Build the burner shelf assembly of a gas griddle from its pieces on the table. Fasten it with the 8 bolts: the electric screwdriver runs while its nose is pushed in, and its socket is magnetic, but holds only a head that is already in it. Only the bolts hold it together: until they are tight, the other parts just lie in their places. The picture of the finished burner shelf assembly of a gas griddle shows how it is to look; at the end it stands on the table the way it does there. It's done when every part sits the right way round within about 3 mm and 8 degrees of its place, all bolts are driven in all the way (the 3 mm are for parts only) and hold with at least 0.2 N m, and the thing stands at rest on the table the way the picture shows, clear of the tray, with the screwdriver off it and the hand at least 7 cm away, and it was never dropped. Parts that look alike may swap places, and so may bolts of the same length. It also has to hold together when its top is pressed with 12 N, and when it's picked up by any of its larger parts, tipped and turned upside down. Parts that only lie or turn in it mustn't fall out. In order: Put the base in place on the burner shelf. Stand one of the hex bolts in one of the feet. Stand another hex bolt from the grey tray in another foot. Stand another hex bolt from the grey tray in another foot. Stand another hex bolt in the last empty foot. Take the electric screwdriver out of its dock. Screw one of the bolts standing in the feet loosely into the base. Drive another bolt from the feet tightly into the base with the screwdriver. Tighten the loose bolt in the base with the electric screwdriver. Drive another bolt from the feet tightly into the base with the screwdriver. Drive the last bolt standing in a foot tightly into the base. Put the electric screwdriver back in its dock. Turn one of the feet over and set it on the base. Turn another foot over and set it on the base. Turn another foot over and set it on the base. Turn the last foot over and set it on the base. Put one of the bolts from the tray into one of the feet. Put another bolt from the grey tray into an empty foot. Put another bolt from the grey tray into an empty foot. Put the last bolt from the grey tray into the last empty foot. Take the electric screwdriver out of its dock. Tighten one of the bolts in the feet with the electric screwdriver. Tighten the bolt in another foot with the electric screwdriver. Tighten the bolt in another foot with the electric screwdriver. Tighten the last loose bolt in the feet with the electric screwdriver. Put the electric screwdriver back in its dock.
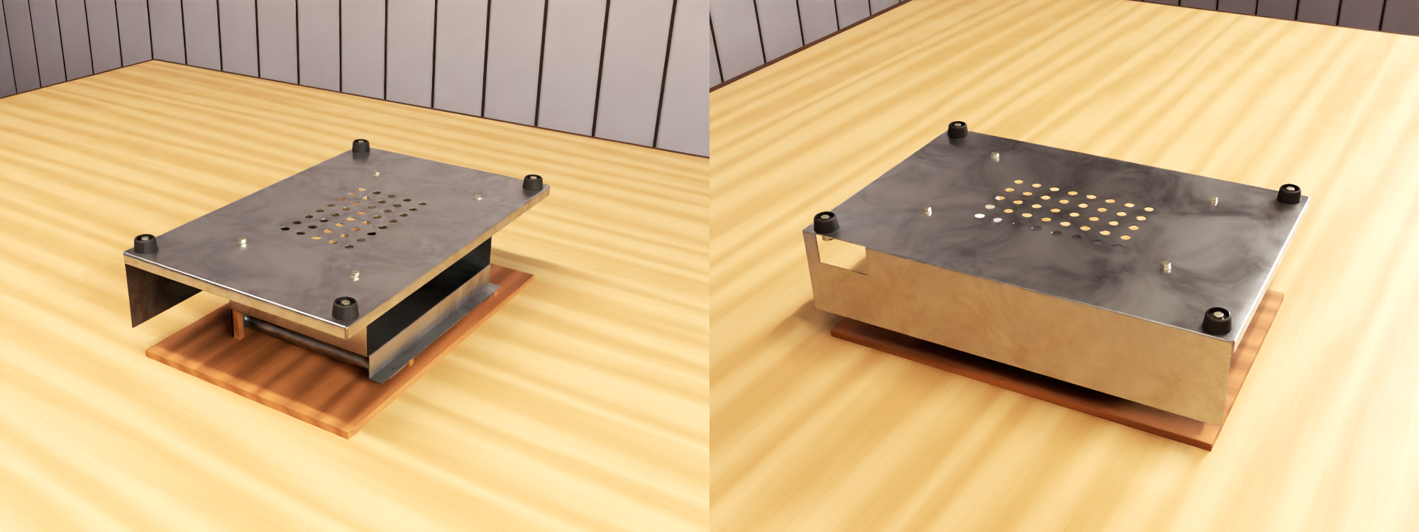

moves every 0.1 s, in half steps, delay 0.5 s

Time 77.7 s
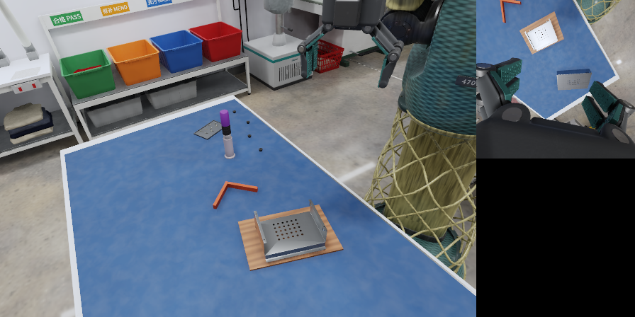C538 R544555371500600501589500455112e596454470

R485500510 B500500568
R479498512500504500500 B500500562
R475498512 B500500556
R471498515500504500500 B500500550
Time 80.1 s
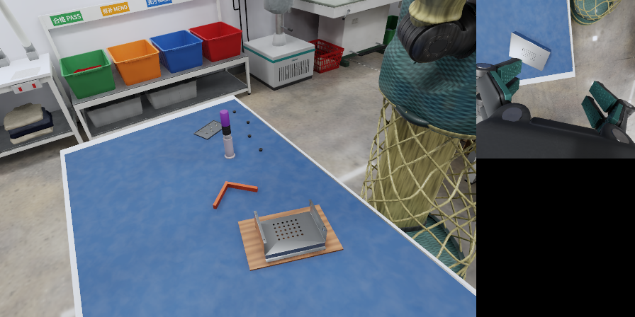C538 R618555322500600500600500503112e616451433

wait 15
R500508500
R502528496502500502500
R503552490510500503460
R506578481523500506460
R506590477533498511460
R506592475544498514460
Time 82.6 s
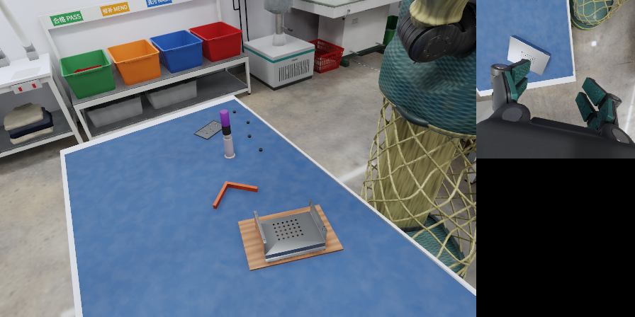C538 R619566320498600508600502503077e618455423

R506596481544496520500
R506600481540494518500
R504600482534494519500
R504600482526492522500
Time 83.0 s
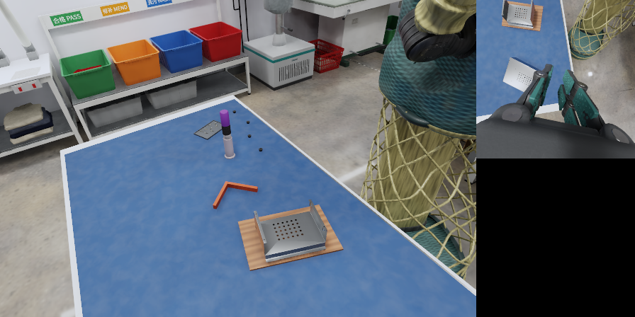C538 R619585315487589544599512507022e627473394

R506602483518490522500
R506600483512488525500
R504602483509486527500
R506604483503482532500
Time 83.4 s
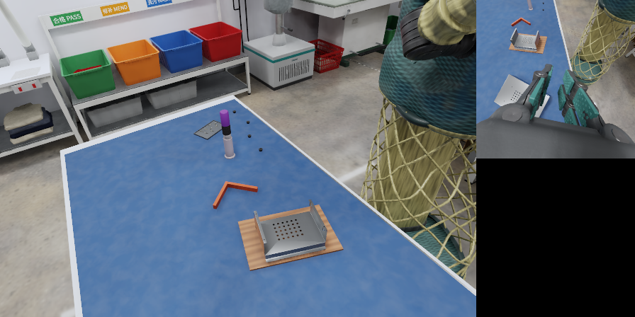C538 R621605310474567570596521515022e636499370

R507602485496476537500
R507600491488470543500e576592497
R506596495482464546500e558580500
R502588498476460547500e536562500
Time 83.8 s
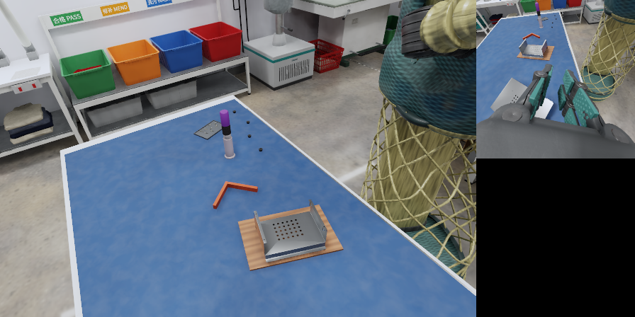C538 R622628306460549577590534526022e646525357

R498580500470460545500e526550501
R498578502466458542500e520546500
R498582504465458536500e510554499
R492588503467462529500e491566495
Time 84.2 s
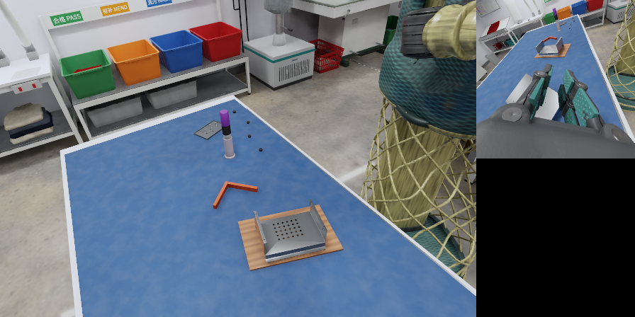C538 R623650303436535569573557539022e659549353

R484594506470466523500e477576490
R472578505479478514500
R467560507490490505500e482550496
R466536505
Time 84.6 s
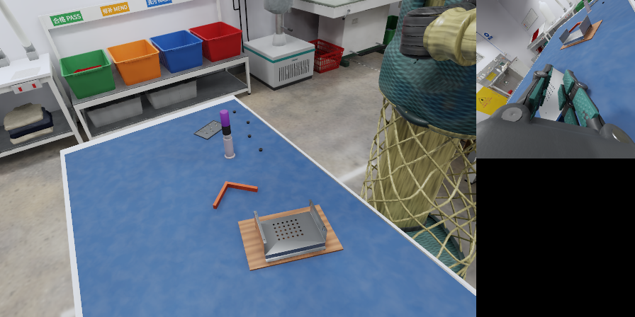C538 R623669303411519541536584540022e665562352

R470524505
R482514504
R494502499
R500498500
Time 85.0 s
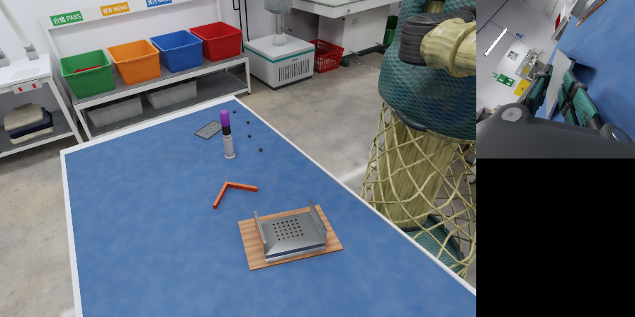C538 R620688304402508516512595528022e663578351

hold
hold
hold
hold
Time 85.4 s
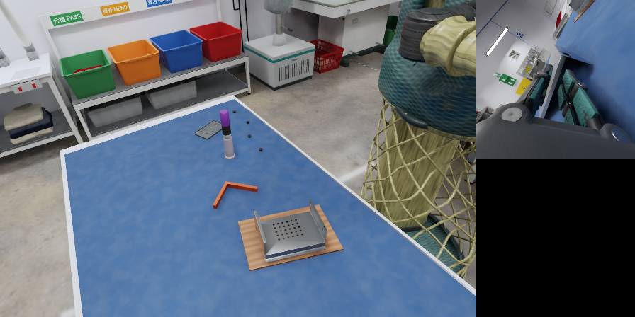C538 R614694305401507515511596527022e660583350

hold
hold
hold
hold
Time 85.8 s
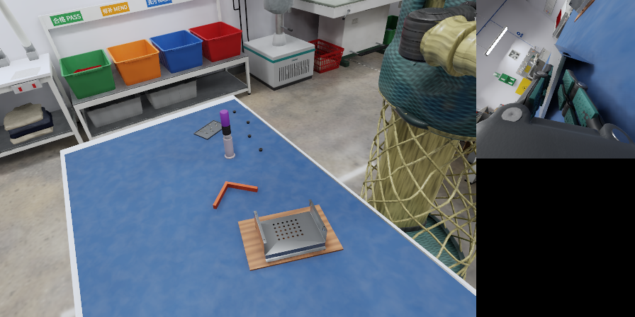C538 R614694305401508515511596527022e659583350

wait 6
R496500500
R482500504
R468502505
R462502506
R462502506
R464500504
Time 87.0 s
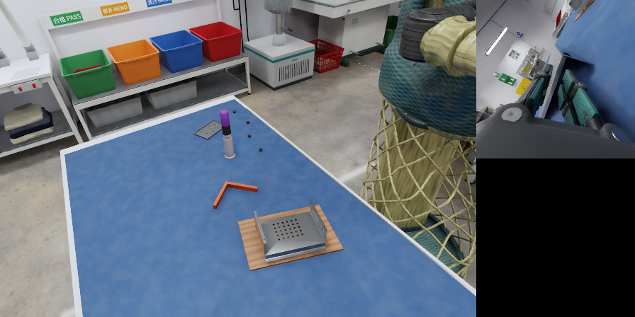C538 R614694305401508515511596527022e659582350

R464502506
R464502506e477498494
R468500505500500502487
R482494502501500508500
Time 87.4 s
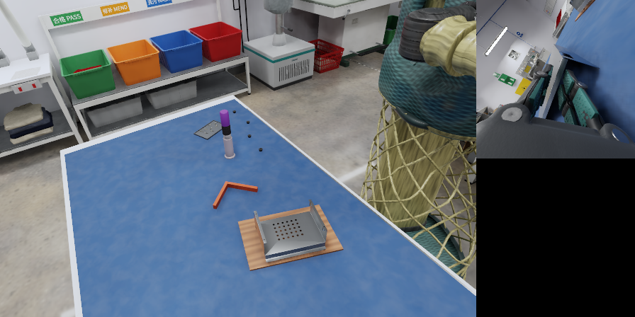C538 R608695306401508515511596527022e657582350

R498490500501500510500
R502494500501500506500
hold
hold
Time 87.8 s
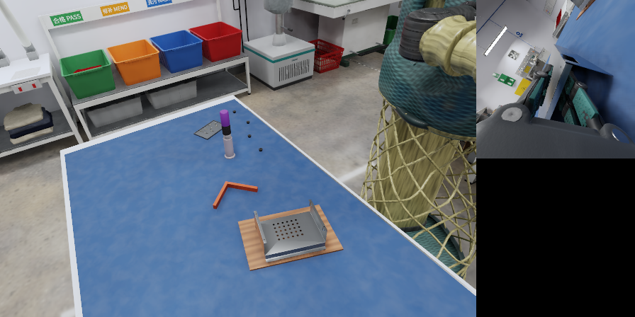C538 R600695307401508515511596527022e653581349

R500500500500500500492
hold
hold
R500500502
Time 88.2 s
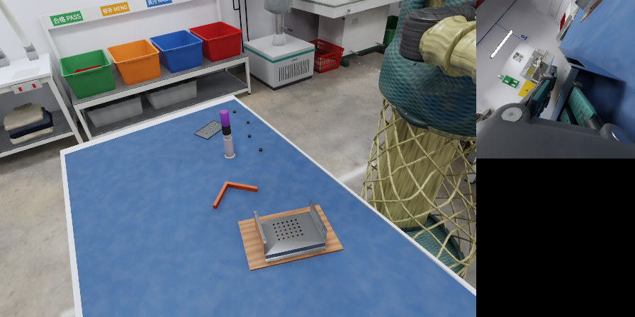C538 R598694307401502515506596527008e653583349

hold
hold
hold
hold
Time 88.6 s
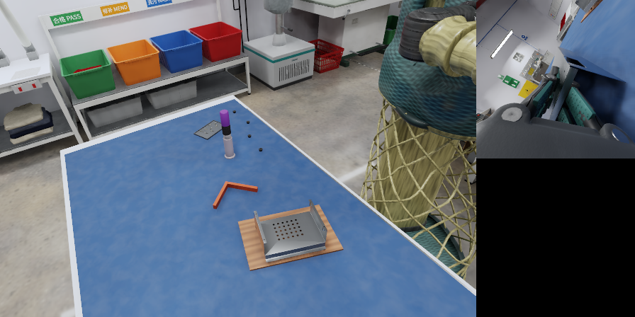C538 R598694307401502515506596527000e654583349

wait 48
R500484502
R500462502
R502434500e500436498
R502414502
R498402500
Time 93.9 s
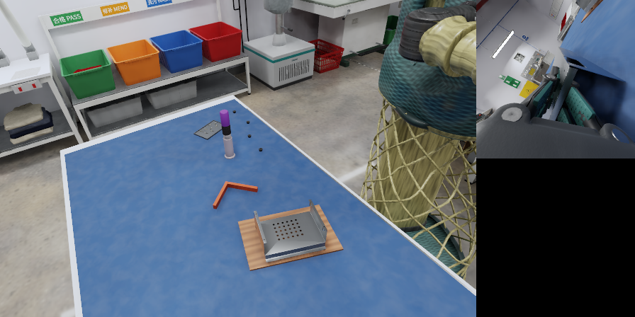C538 R598694307401502514505596526000e654583349

R498406502e507422509
R500412500
R500426500
R502450500
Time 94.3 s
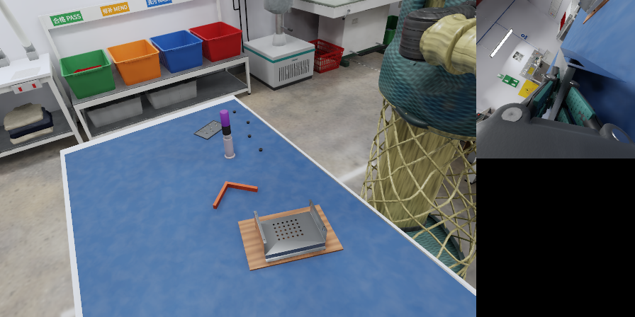C538 R598684307401504514508596527000e654569349

hold
hold
hold
R500496500
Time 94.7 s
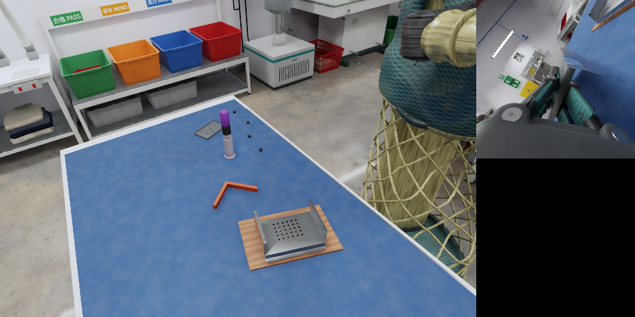C538 R598667308401504514508596527000e655556351

R500494502499500506500
Re498504498
R508500497500498504500 B500500508
R529500487500496504500 B500500524
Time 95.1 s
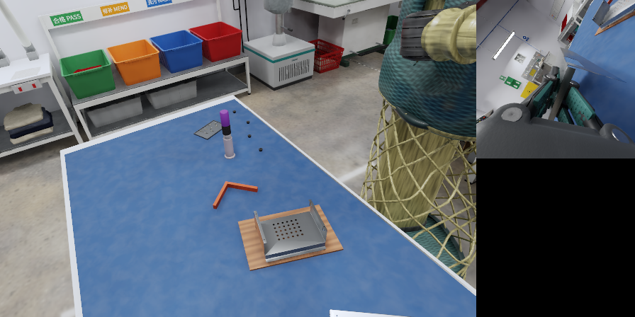C538 R598661307401504515508596527000e656551352

R562498478500490504500 B500500537
R574496477498488504500 B500500539
R541496490 B500500529
R480498506498504502500e485500495 B499500513
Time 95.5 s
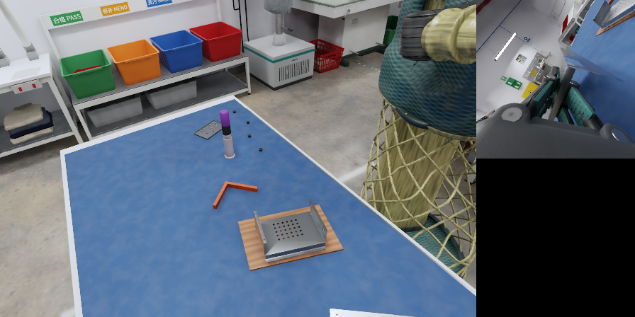C538 R598661308401503515506596527000e656551352

R435500516500510502500 B492500502
R430500519500510504500 B482500500
R458494518498506504500 B471500500
R485490514 B461500500
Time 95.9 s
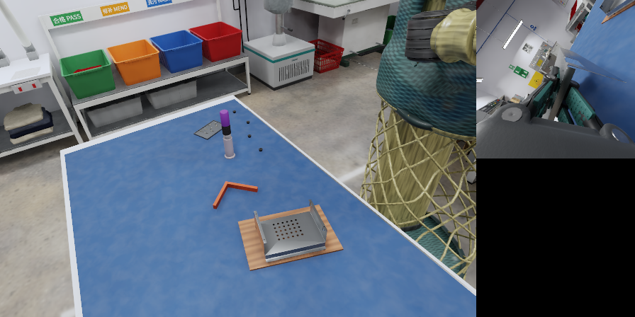C538 R626661297400502499502596528000e675552352

R495492509 B452500500
B444500500
B439500499
B435500499
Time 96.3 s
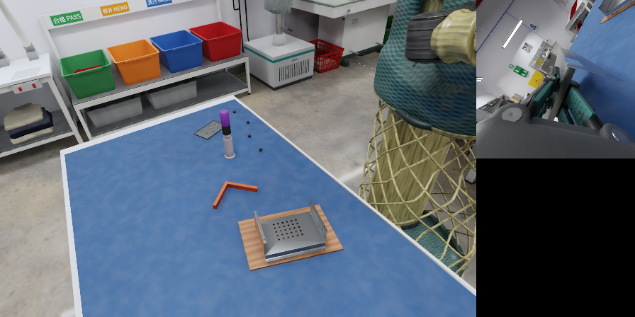C538 R621662301400503502503596529000e673552354

R502494502498500504500 B434500500
B436500500
B439500500
B444500500
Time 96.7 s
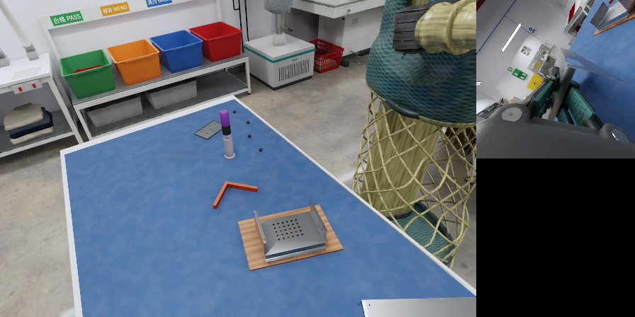C538 R617661323400503502503596528000e670551374

B452500500
B461500500
B471500500
B483500500
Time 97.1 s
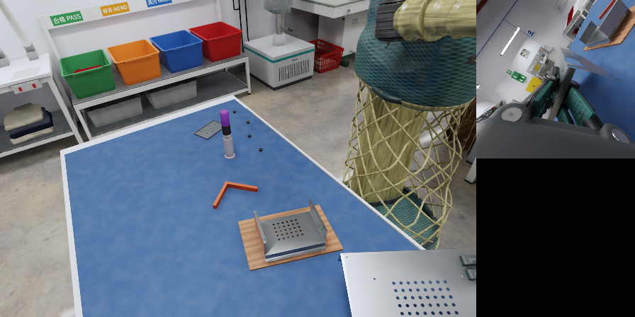C538 R613661351400502503503596528000e666551401

R498500498 B493500498
R490500501498502504500 B499500490
R469500509498506504500e477498492 B501500476
R440498522498510502500 B501500462
